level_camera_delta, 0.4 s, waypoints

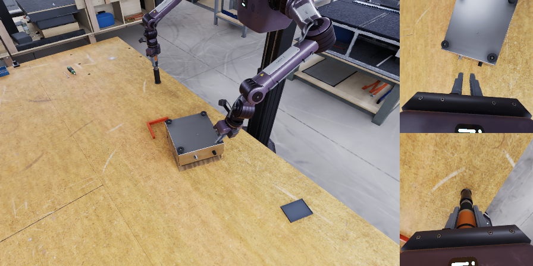R -303 837 1535, 2 100 0, 36 0 93, 32. L 78 758 736, -40 91 15, 80 26 54, 15. Base. Camera 1748, 0 70 71, 100 0 0

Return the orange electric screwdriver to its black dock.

R500500501501500500530 L500500500500500500500 B500500500
